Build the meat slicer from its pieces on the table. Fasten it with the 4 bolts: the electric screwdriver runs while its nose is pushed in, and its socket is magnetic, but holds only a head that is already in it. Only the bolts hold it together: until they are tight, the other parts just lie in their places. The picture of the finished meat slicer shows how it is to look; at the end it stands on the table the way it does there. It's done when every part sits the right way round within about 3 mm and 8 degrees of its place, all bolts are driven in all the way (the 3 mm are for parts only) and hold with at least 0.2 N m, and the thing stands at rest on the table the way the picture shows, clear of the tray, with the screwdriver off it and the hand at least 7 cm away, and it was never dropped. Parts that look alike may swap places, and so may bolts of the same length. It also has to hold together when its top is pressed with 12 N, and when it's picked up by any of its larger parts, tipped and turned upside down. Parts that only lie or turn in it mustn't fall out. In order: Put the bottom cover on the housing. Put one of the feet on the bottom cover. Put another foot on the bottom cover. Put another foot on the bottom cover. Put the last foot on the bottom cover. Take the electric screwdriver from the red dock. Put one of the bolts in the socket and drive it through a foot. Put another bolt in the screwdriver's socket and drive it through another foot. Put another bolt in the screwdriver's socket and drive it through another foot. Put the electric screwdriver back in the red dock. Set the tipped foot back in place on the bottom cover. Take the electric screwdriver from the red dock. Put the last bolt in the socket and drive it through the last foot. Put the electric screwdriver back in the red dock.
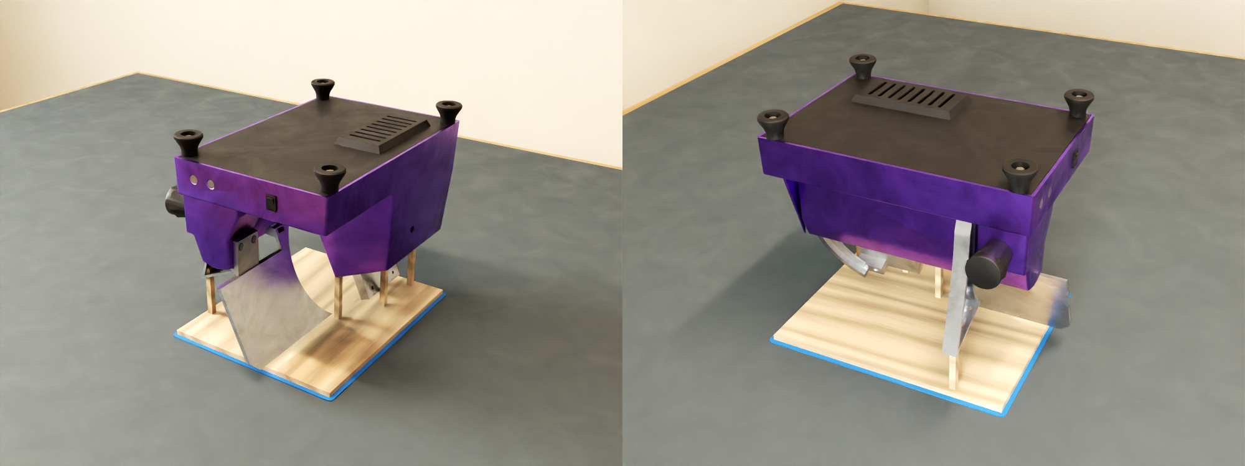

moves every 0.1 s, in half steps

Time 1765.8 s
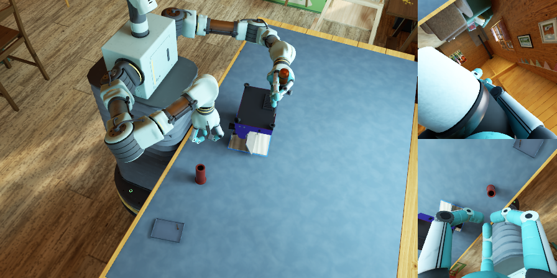C552 R498743440501600500406501534013t500485632i513507633m487507632e441696401 L560712457482503402598499482021t500480640i513487656m485492655e552732580

Lt510486488
Lt510486489i499508499
Lt511486489i501507500
Lt511486489i501506500
Lt511486489
Lt510486489
Lt510486489
Lt510486489i500507500
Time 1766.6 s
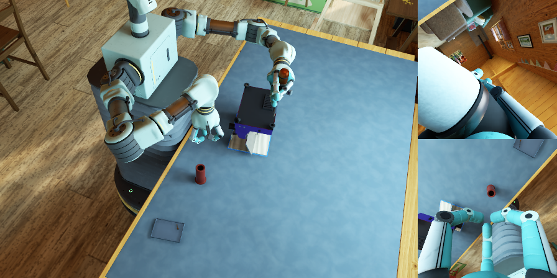C552 R498743440501600500406501534013t500485632i513507633m487507632e441696401 L560712457482503402598499482020t500480640i512488655m485492655e552732580

Lt510486488
Lt510486489
Lt511486489i497509498m501508498
Lt511486489i495510498
Lt511486489i497509498
Lt510486489i500507499m501508499
Lt510486489i500507499m499507500
Lt510486489i500507499
Lt510486488m500508499
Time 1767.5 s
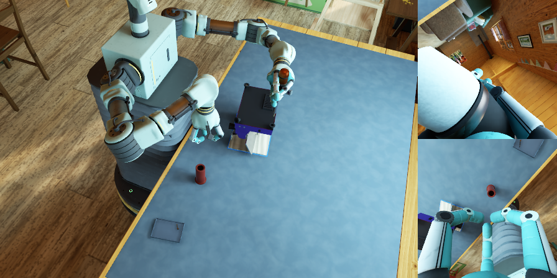C552 R498743440501600500406501534013t500485632i513507633m487507632e441696401 L560712457482503402598499482021t500480640i512488655m484491656e552732580

Lt510486489m500508499
Lt511486489
Lt511486489
Lt511486489m502509498
Lt510486489m503510498
Lt510486489
Lt510486489m501509498
Lt510486488
Lt510486489m501509498
Lt511486489
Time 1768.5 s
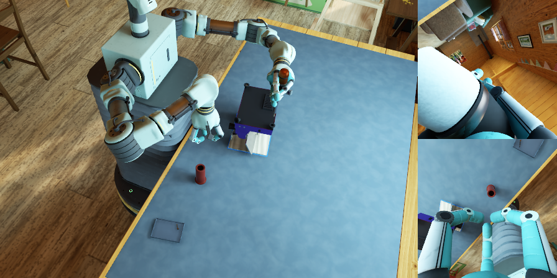C552 R498743440501600500406501534013t500485632i513507633m487507632e441696401 L560712457482503402598499482019t500480639i512488655m486493655e552732580

Lt511487489
Lt511486489
Lt510487489
Lt511487490i501506500
Lt511487490
Lt511487490i501506500
Lt510486489
Lt510486488
Lt510486489i499508499m499507499
Lt510487489
Lt511487490
Lt511487490i499508499
Lt511487490m497507500
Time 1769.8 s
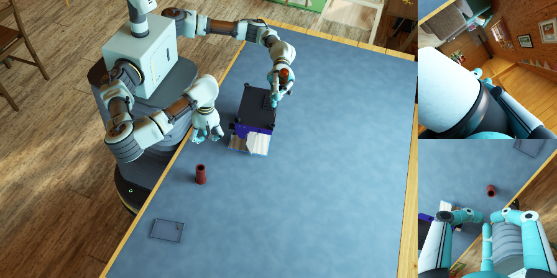C552 R498743440501600500406501534013t500485632i513507633m487507632e441696401 L560712457482503402598499482021t500480640i514487656m485492655e552732580

Lt510486489i499508499
Lt511486488m498507500
Lt511486488i498508499
Lt510487489
Lt511488490m500508499
Lt511488491i499508499m500508499
Lt511488491
Lt511488490
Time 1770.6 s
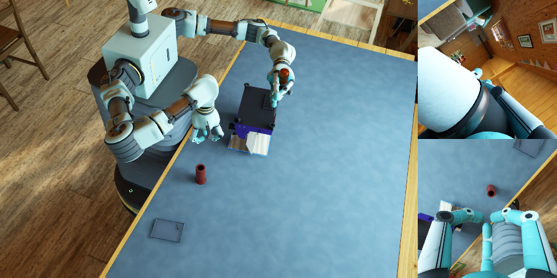C552 R498743440501600500406501534013t500485632i513507633m487507632e441696401 L560712457482503402598499482024t500479639i513487656m481490657e552732580

Lt511486489
Lt511486489m502509498
Lt511487490
Lt511486489m503509498
Lt511486488m503510498
Lt510486489i500508499
Lt511486489m503509498
Lt511486489i499508498m502509498
Lt511486489
Lt511486489
Lt511486489m500508499
Lt510486489m499507499
Lt511486488i502506500
Lt510486489
Lt511486489m499507499
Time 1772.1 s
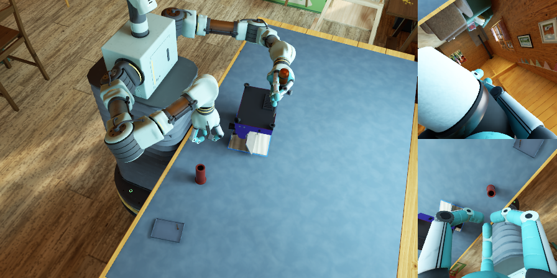C552 R498743440501600500406501534013t500485632i513507633m487507632e441696401 L560712457482503402598499482019t500480639i511488654m486493655e552732580

Lt511487489
Lt511486489i501507500
Lt511487489
Lt511487490i501507500
Lt511487490
Lt511487490
Lt511486489
Lt511486488m499507500
Lt511486488
Lt511486489m499507499
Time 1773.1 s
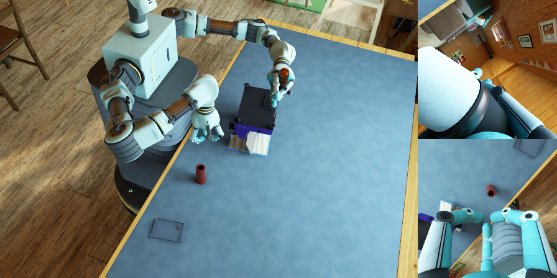C552 R498743440501600500406501534013t500485632i513507633m487507632e441696401 L560712457482503402598499482023t500479638i513487656m483491656e552732580

Lt511487489i499508499m499507499
Lt511486489m502509498
Lt511487490m503510498
Lt511487490
Lt511486489i498508499m503510498
Lt511486489m502509498
Lt511485488m503510497
Lt511486489i499508499m502509497
Lt511485488m503510497
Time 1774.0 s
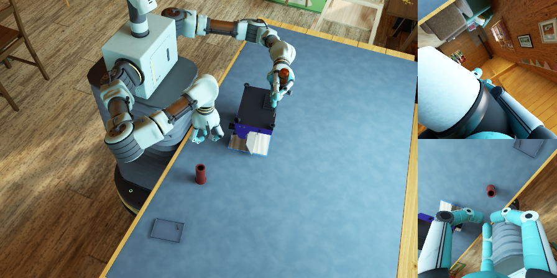C552 R498743440501600500406501534013t500485632i513507633m487507632e441696401 L560712457482503402598499482022t500480640i514487656m484491656e552732580

Lt511486489m502510497
Lt511486488m500508497
Lt511486489m501509497
Lt511486489m500508497
Lt511487490m498506499
Lt511487489i499508498m496505500
Lt511486489m494504501
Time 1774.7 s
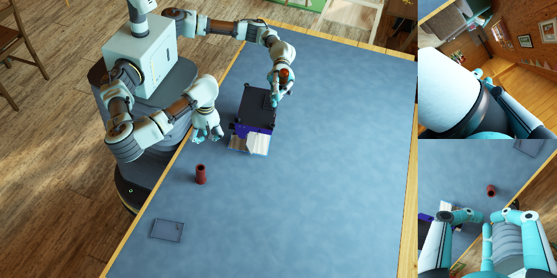C552 R498743440501600500406501534013t500485632i513507633m487507632e441696401 L560712457482503402598499482017t500479638i512488655m489495652e552732580

Lt511487489m494504502
Lt511487490m494504502
Lt511487490m495504501
Lt511487490m498506500
Lt511486489
Lt511486489i502506500
Lt511486488m499506500
Lt511486489
Lt511487489m499506500
Lt511487490i501507500
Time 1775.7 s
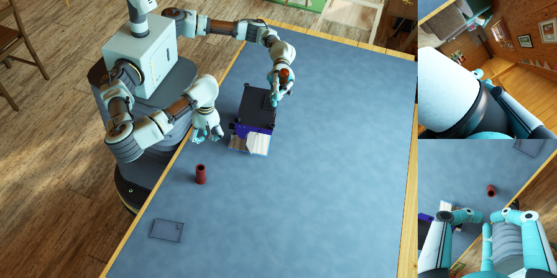C552 R498743440501600500406501534013t500485632i513507633m487507632e441696401 L560712457482503402598499482022t500479639i512488655m483491656e552732580

Lt511487490
Lt511487490i500508500
Lt511486489i500507500m503510498
Lt511486488m504510498
Lt511486488i497509498m503510498
Lt511486489i495510498m502509498
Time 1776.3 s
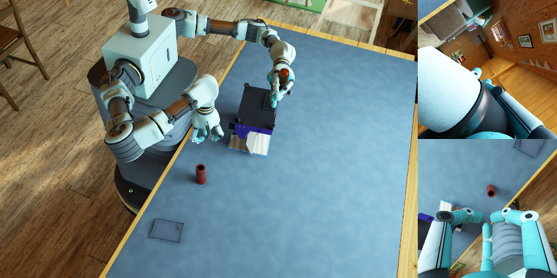C552 R498743440501600500406501534013t500485632i513507633m487507632e441696401 L560712457482503402598499482024t500478638i514487656m484491656e552732580

Lt511486489i497509498m500508498
Lt511486489i500508499m501508498
Lt511487489i500508499
Lt511486489m501509498
Lt511487490
Lt511487490m501509498
Lt511486489m500508499
Lt511486488
Lt511486489
Lt511487489m498508499
Lt511487490m498507500
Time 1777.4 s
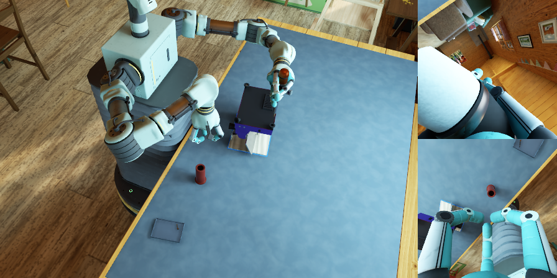C552 R498743440501600500406501534013t500485632i513507633m487507632e441696401 L560712457482503402598499482020t500479639i513488655m486493655e552732580

Lt511487490
Lt511487490m497507500
Lt511486489m497507500
Lt511486488
Lt511486489m498507499
Lt511486489m499508499
Lt511486489m501509499
Lt511486489m503510498
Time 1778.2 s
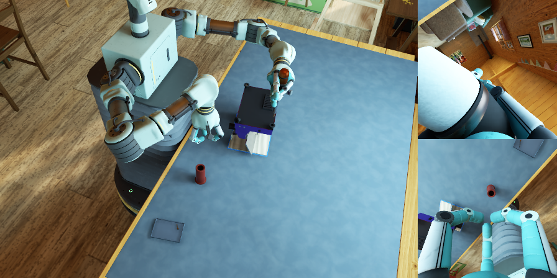C552 R498743440501600500406501534013t500485632i513507633m487507632e441696401 L560712457482503402598499482024t500480640i513488655m480489657e552732580

Lt511486489
Lt511486488m502509498
Lt511486489m502509498
Lt511486489m502509498
Lt511486489
Lt511486489
Lt511486489m501508498
Lt511486489
Lt511486489m501508498
Lt511486488m498507500
Lt511486489
Lt511486489
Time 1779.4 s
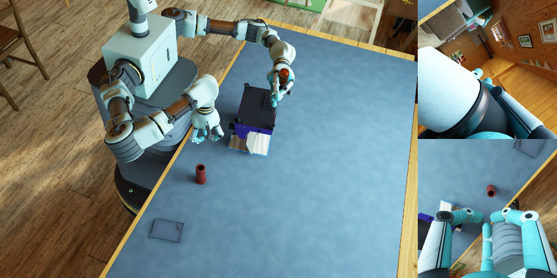C552 R498743440501600500406501534013t500485632i513507633m487507632e441696401 L560712457482503402598499482020t500479638i513488655m486493655e552732580

Lt511486489i501507499m499507499
Lt511486489
Lt511486489
Lt511486489i500507499
Lt511486489i501507500
Lt511486488
Lt511486489i500507499
Lt511486489i500507499
Lt511487489
